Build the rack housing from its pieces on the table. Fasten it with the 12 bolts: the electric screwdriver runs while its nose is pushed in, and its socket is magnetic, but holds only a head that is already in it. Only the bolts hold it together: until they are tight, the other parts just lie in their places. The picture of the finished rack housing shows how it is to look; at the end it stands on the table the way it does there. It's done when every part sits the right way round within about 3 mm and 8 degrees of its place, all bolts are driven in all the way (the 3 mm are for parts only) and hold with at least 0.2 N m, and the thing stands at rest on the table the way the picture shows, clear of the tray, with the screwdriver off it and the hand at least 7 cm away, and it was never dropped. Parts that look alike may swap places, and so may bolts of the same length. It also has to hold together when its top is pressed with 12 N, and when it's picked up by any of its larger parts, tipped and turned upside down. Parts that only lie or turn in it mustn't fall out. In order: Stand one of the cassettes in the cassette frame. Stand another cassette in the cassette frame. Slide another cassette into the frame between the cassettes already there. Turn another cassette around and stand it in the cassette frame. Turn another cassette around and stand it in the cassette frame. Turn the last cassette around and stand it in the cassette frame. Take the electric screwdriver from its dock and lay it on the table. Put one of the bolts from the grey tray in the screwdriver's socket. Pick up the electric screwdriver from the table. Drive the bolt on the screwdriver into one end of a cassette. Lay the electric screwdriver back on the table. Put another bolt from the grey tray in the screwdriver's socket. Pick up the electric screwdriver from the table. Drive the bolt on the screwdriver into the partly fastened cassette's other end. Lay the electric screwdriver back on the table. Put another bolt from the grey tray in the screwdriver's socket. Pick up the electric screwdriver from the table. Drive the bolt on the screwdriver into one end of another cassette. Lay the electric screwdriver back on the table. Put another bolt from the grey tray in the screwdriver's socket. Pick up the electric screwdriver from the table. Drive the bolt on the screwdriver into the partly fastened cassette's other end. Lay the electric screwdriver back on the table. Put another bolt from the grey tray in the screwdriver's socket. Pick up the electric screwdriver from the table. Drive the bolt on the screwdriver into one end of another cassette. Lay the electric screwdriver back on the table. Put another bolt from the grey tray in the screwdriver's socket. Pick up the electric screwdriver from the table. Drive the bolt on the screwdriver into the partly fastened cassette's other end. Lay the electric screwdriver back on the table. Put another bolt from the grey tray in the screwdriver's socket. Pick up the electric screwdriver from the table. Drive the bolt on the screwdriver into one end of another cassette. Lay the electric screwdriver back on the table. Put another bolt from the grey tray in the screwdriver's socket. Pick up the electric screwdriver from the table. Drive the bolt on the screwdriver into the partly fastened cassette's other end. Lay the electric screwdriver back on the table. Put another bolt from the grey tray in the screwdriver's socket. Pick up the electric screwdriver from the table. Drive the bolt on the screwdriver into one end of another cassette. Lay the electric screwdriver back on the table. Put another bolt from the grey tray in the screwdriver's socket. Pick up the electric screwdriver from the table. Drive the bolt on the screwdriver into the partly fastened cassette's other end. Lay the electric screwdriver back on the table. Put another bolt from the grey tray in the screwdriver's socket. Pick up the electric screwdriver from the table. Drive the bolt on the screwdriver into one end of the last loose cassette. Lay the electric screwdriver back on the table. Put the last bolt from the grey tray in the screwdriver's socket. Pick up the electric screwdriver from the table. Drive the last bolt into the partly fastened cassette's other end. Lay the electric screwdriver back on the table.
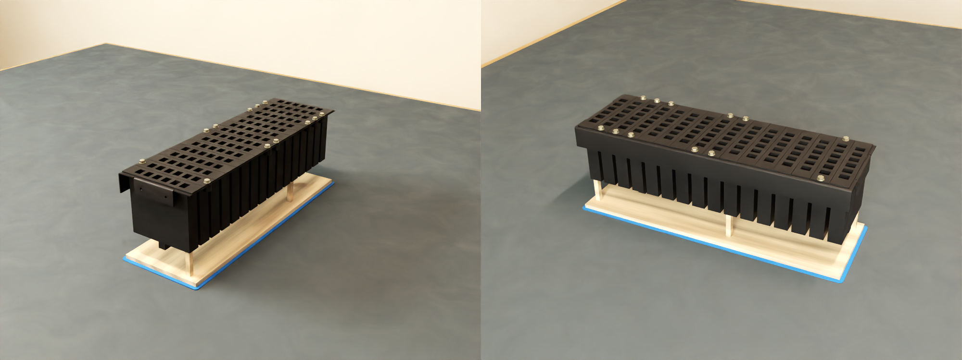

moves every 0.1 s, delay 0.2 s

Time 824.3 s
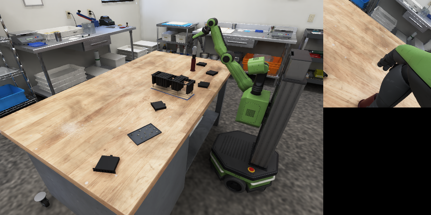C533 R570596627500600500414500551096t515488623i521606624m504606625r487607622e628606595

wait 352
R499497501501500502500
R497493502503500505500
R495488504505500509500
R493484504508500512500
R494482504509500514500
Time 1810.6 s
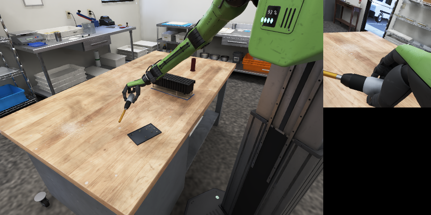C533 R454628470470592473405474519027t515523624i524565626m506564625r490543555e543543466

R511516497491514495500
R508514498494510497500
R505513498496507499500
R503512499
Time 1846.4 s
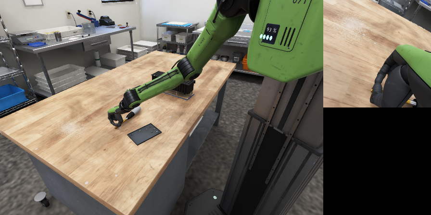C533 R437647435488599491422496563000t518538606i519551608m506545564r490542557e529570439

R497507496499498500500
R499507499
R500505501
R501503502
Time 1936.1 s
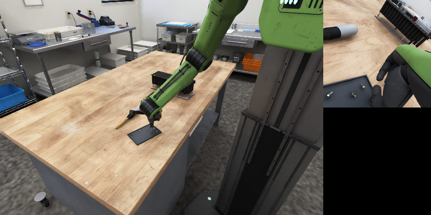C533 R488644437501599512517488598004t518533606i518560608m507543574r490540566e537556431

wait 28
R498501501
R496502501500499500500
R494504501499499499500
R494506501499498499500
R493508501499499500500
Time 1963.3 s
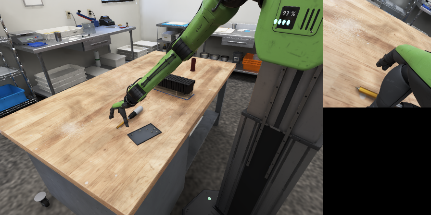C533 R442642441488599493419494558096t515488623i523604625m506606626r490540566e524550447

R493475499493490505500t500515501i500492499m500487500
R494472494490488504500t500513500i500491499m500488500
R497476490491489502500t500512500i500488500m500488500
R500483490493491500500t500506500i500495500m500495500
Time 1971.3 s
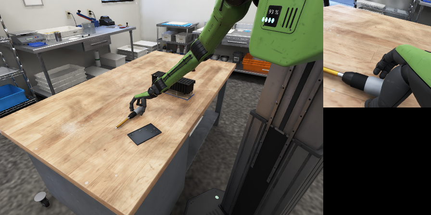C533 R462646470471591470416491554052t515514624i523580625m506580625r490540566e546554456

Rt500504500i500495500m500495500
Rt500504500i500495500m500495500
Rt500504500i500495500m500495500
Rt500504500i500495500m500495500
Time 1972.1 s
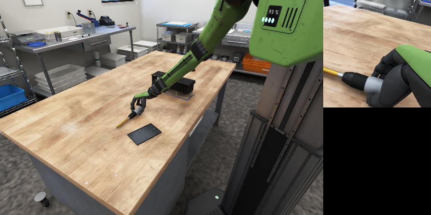C533 R462646470471591470416491554031t515522625i523569626m506568626r490540566e546554456

Rt501511498i499495499r500500497
Rm500496499r500500497
Ri499495499r500500497
Rt502516496i499492498m500493498r500500497
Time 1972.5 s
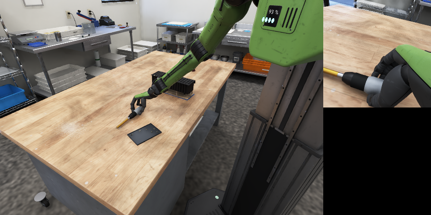C533 R462646469471591470416491554030t515523624i524569625m506568625r490540563e546554456

Rt502519495i499490498m500492497r500500497
Rt502520495m500491497r500501497
Rr500501497
hold
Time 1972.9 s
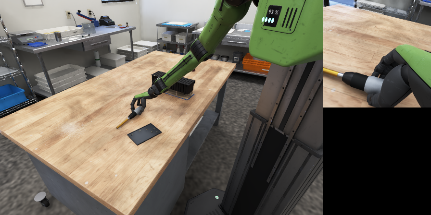C533 R462647469471591470416491554029t515524624i523568625m506567625r490540559e546554456

Ri499489497r500501498
hold
R499500500500500500500r500501499
Rr500501499
Ri499490497
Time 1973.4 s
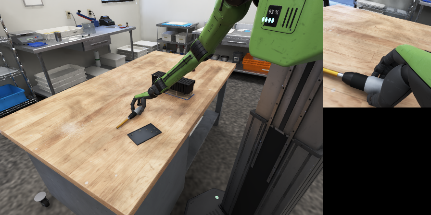C533 R462647469471591470416491554028t515524624i524568625m507567625r490542556e546554456

hold
hold
Rm499492497
hold
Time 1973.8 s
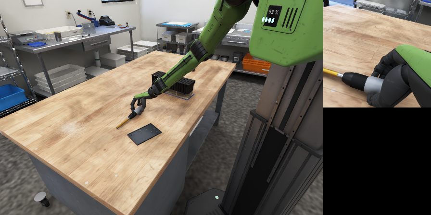C533 R462647469471591470416491554028t515524624i524568625m507567625r490543555e546554456

hold
R500500500
hold
hold
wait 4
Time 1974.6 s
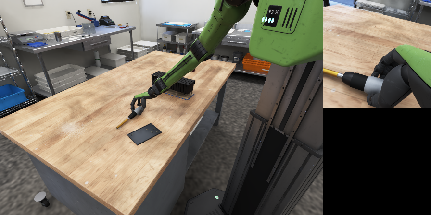C533 R462646469471591470416491554028t515524624i524568625m506567625r490543555e546554456

hold
hold
Rt503520495
hold
Ri498490498
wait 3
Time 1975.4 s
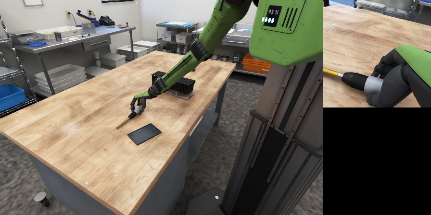C533 R462647469471591470416491554028t515524624i524568625m506567625r490543555e546554456

hold
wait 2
R500498500
R499490501499500499500
R498480502499499499500t502520495
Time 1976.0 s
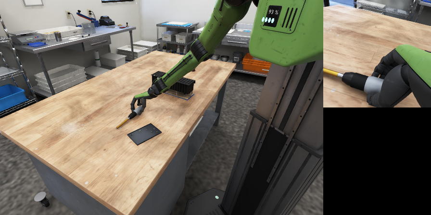C533 R462646469471591470416491554028t515524624i523568625m506567625r490543555e546554456

R496468502500497499500
R494462501501494499500
R487463500502486503500
R483466501504480506500
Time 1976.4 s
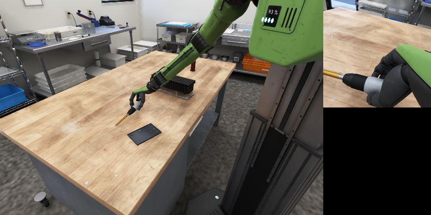C533 R461637470474592469415493552028t515524624i523568626m506567625r490543555e547547463

R481467501506477507500
R483466500506477508500
R485465501505477508500
R487465500505478507500
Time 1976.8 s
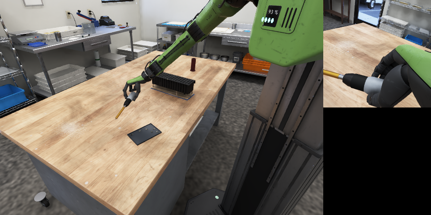C533 R454622470476592469404483524028t515524624i523568626m506567625r490543555e543535470

R489470498505480506500
R490475496504484505500
R494482497502489504500
R497488498501493502500
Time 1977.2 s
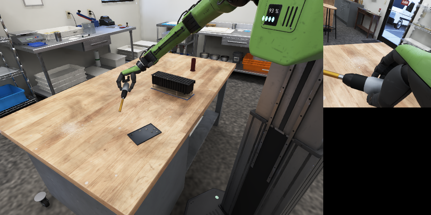C533 R449609470477592469404473492028t515524624i523568625m506567625r490543555e536526473

hold
R500498499500499501500i499490497m500493498
hold
hold
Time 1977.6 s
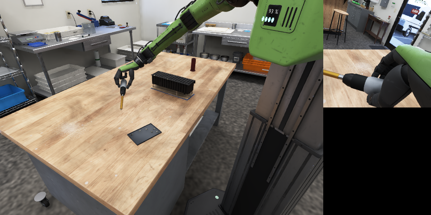C533 R448605469477592468406471483028t515524624i523568625m506567625r490543555e534523474

hold
R501499501 B500500495
R504500507499501499500 B500500484
R509502518499502499500 B500500470
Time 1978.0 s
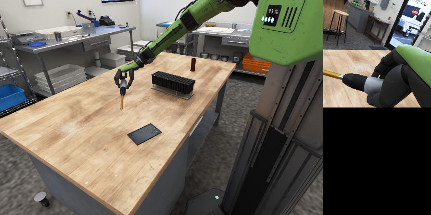C533 R447605469477592468406470483028t515524624i523568625m506567625r490543555e534523474

R515504527499503499500 B500500457
R519505530499504499500 B500500446
R520504528498504499500 B500500437
R519503523499504500500 B500500430
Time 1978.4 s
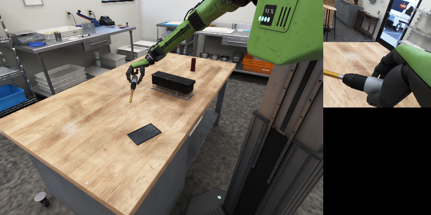C533 R463606491474592471404471496028t515524624i523568625m506567625r490543555e544524478

R517501517499503500500 B500500426
R513500511 B500500424
R508500506500501500500 B500500425
B500500429
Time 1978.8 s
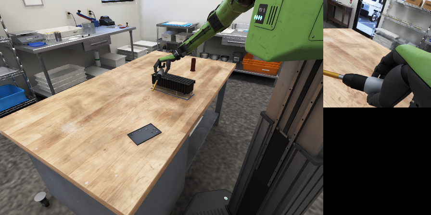C533 R502608522467592477406472521028t515524624i523568625m506567625r490543555e569527483

R496499497 B500500435
R489497493500498500500 B500500443
R482496491 B500500453
R477496489501497500500 B500500464
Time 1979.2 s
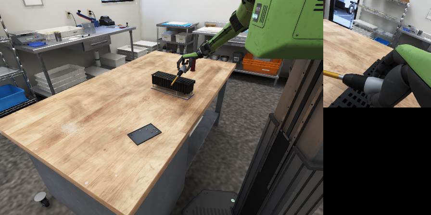C533 R537608537463592484413472540028t515524624i523568625m506567625r490543555e594528485

R472496486501496500500 B500500477
R469494485501496500500
R469493484501496500500
R475494486501497500500
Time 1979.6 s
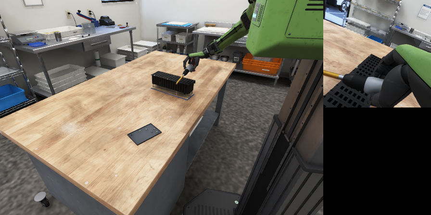C533 R543607537462592487415471544028t515524624i523568625m506567625r490543555e607526484

R485496491501498500500
R494497496
hold
hold
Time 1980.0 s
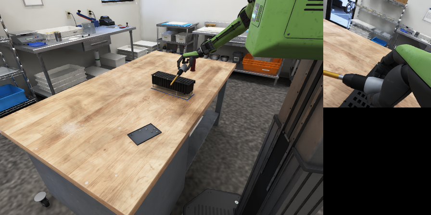C533 R533605532463592487413471540028t515524624i523568625m506567625r490543555e606523486

hold
hold
hold
hold
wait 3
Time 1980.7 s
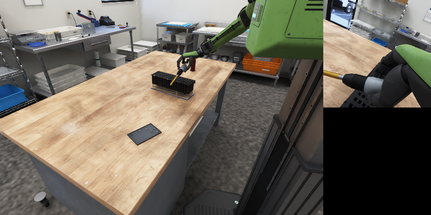C533 R533605532463592487413471540028t515524624i523568625m506567625r490543555e606523486

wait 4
R500494499
R500486499
R500478499e500480500
R500474499e500476500
R501474499e500475500
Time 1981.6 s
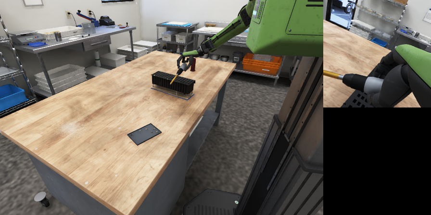C533 R533602532463592487413471540028t515524624i523568625m506567625r490543555e606520486

R501478499e500479500
R501485499
hold
hold
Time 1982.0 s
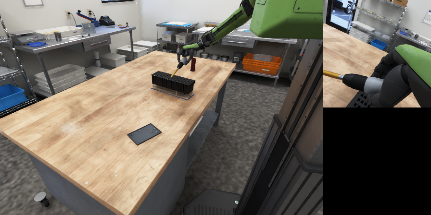C533 R533592532463592487413471540028t515524624i523568625m506567625r490543555e606510486

hold
Rt503520494
hold
hold
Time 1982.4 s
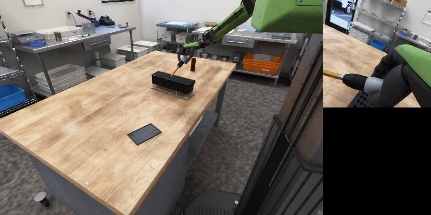C533 R533591532463592487413471540028t515524624i523568625m506567625r490543555e607509486

hold
R504499494498497500500
R510501485495493500500
R518502475493489500500
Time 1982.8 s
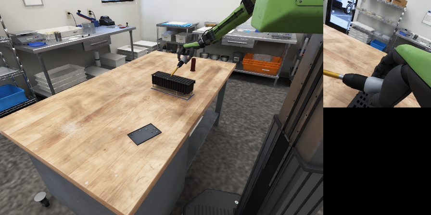C533 R533591532463592487413471540028t515524624i523568625m506567625r490543555e606509486

R525502468493484501500
R521500470498481502500
R513498475505480504500
R502497484511481506500
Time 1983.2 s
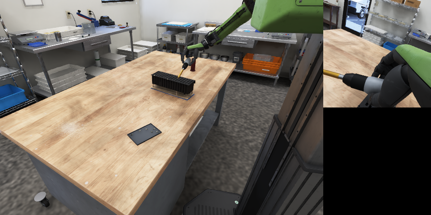C533 R540592522466590474408473528028t515524624i523568625m506567625r490543555e609507485

R496496491515484507500
R492496495517486508500
R490496498517486508500
R489495499517487508500
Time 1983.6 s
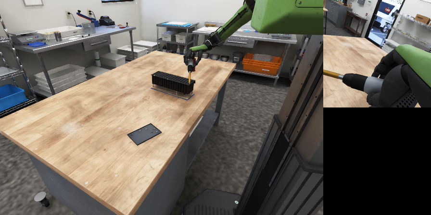C533 R542591515466591479407464498028t515524624i523568625m506567625r490543555e610507485

R488494501518488508500
R489494501518488508500
R490495501518488508500
R489495502519489509500
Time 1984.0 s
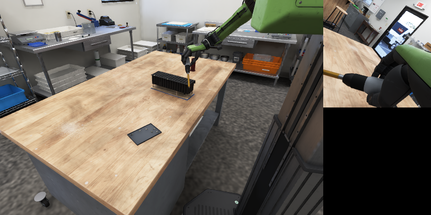C533 R538590515457590495415458469028t515524624i523568625m506567625r490543555e609507486

R486494504520490509500
R484493506520491508500t502520495
R483492508520493507500
R481491511521494507500
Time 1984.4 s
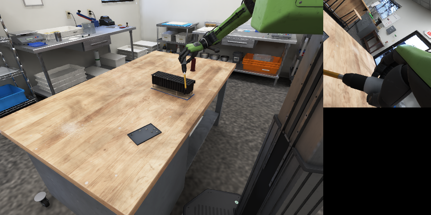C533 R532587517446583513427461444028t516524624i523568625m506567625r490543555e608508486

R479490513522496507500
R478490516523497506500
R478489517523499505500
R479489517521500504500i499489497
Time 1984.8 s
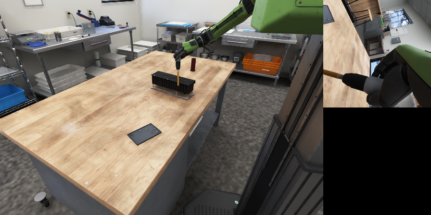C533 R523583523435570532437474427028t516524624i523568625m506567625r490543555e606509486

R483490514517500503500t501519495
R488494510513501502500
R492498507509501502500
R497501503505501501500
